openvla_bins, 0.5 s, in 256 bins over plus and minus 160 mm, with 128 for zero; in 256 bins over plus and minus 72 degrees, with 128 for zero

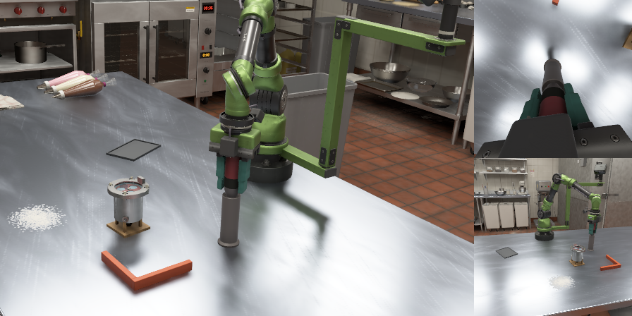R -10 55 1290, -7 93 37, -94 -18 30, 36. Camera 657, 6 -93 -36

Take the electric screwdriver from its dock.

132 87 114 127 128 129 70
